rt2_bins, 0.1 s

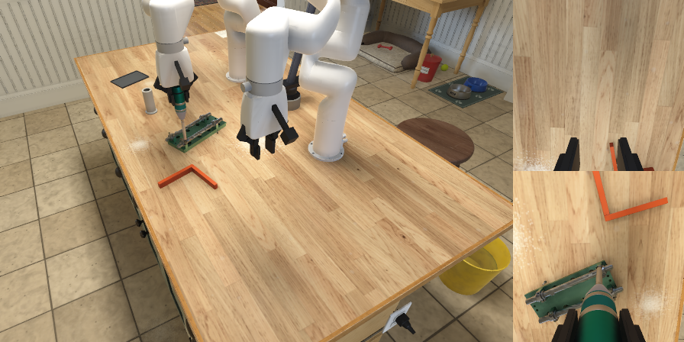R 487 93 221, -1 0 -100, 100 -4 -1, 37. L 423 501 269, 0 0 -100, 100 7 0, 34. Camera 769 1074 771, -38 -65 -66, -87 50 0

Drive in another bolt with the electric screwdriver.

0 128 126 130 127 128 128 255 128 128 128 128 128 128 157
